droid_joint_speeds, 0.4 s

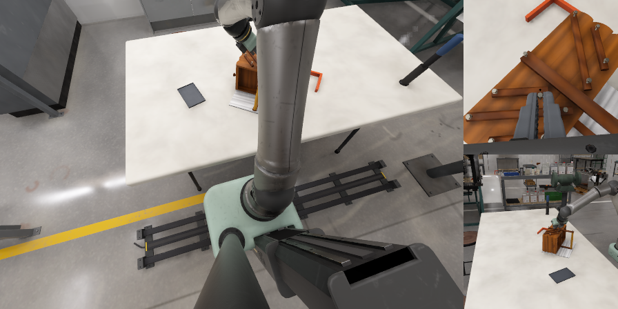R joints 7 26 7 94 -49 65 -76, 585 -161 195, 6 -65 -76, -99 -15 4, 6. Torso joints 395. Base. Camera -10 134 623, 39 -11 -91, -28 -96 0

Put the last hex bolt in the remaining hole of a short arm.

[0.01, 0.00, 0.00, 0.00, 0.00, -0.01, -0.01, 1.00, 0.000, 0.000, 0.000, 0.000]
